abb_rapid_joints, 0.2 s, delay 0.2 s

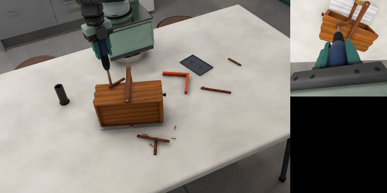R joints 21 15 -4 114 5 47 -38, 388 -198 325, 9 2 -100, -16 99 0, 34. Camera 1240 -337 920, -67 22 -70, 39 92 -8
MoveAbsJ [21.3,15.2,-4.2,114.1,5.4,46.8,-38.4], vmax, fine, tool0;
g_MoveTo 34.0;

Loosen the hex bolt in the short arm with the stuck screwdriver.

MoveAbsJ [21.3,15.0,-4.2,113.8,5.5,47.4,-38.4], vmax, fine, tool0;
g_MoveTo 0.0;
